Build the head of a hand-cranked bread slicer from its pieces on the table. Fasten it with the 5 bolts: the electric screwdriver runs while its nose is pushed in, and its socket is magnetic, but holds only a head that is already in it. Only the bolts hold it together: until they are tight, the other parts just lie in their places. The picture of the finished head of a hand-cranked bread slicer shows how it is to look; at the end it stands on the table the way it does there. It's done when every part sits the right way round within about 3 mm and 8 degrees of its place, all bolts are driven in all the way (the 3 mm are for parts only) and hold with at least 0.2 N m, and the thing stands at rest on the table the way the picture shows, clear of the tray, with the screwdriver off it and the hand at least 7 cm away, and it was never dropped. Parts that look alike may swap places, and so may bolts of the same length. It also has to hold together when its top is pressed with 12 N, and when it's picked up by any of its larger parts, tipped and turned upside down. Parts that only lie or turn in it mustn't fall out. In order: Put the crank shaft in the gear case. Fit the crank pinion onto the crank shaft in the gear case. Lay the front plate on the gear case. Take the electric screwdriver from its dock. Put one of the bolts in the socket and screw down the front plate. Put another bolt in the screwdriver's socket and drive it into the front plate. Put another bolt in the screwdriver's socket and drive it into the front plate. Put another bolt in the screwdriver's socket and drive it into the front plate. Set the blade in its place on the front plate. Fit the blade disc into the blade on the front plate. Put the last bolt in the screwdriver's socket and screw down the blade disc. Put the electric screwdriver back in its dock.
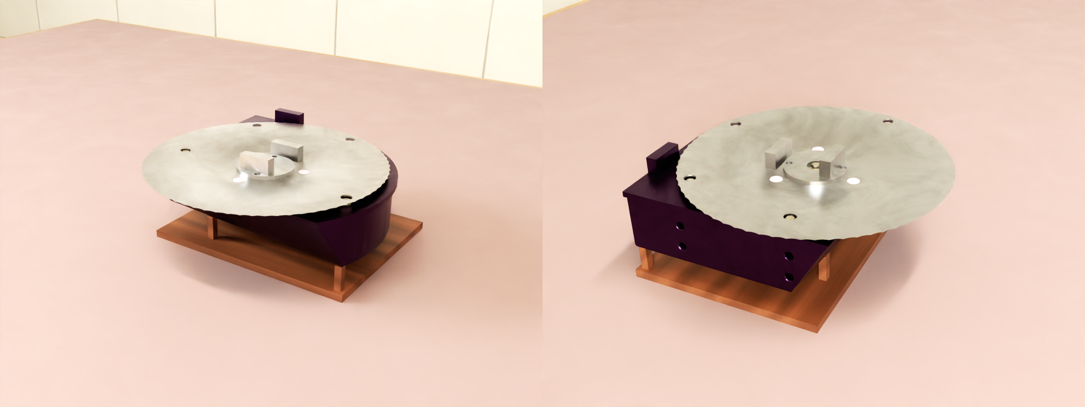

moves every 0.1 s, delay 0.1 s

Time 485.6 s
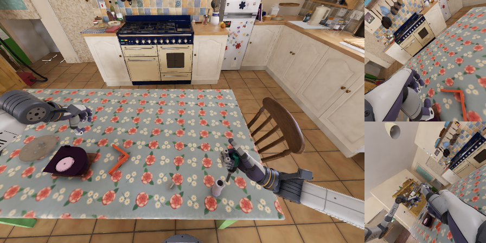C547 R528600300403492476477483596000t566595579i522545577m505542575r489539571l472543571e637580241 L402609345500600500500500400021t516478607i517428608m506457574r490460566l479461559e364578249

R516488532500515501500i500499495l500500498
R520486540500518501500e498507491
R523486544500520501500
R524486545501521501500
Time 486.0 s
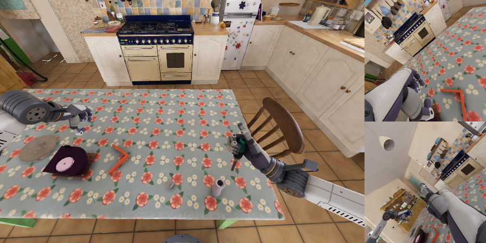C547 R535595315400491497499483598000t566595579i522544577m505542574r489539571l472542570e637580239 L402609345500600500500500400021t516478607i517428608m506457574r490460566l479461559e364578249

R524486544501521501500l500500498
R523486544501521501500m500501494
R523485544500521501500
R523485545501521501500
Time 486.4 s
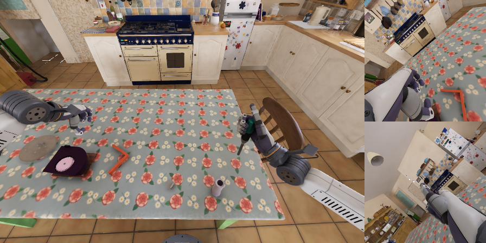C547 R545589335404489526528481594000t566595579i522544577m505542574r489539571l472542570e632592234 L402609345500600500500500400021t516478607i517428608m506457574r490460566l479461559e364578249

R523485545501521501500l500500498
R520487543501521501500
R517489540500520501500e413560523
R513489536500517501500
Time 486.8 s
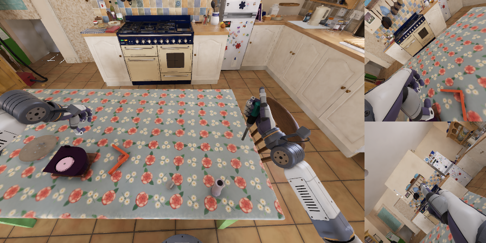C547 R555583354416486552554481582000t566595579i522544577m505542574r489538571l472542570e607622235 L402609345500600500500500400021t516478607i517428608m506457574r490460566l479461559e364578249

R509490527500513500500
R505492518500509500500
R502495508
hold
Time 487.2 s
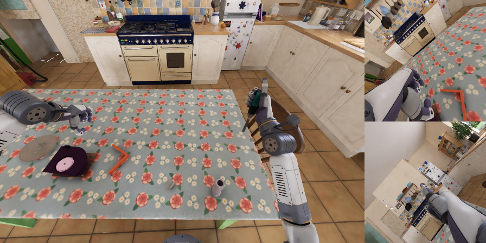C547 R559580365425485565566481572000t566595579i522544577m505542574r489538571l472542570e584634245 L402610345500600499500499400021t516478607i517428608m506457574r490460566l479461559e364578249

hold
hold
hold
hold
R500501500e496503501 L500502500
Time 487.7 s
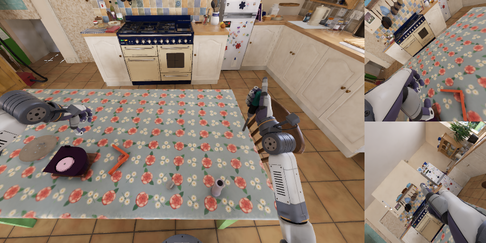C547 R559579365426485565567481572000t566595579i522544577m505542574r489538571l472542570e582634246 L402610345500600500500500400021t516478607i517428608m506457574r490460566l479461559e364578249

R500507500e496509501 L500508500e500508500
R499516500e499517500 L500516500e500516500
R499523500e500524500 L500523500e500523500
R500528500e500529501 L500528500e500529500
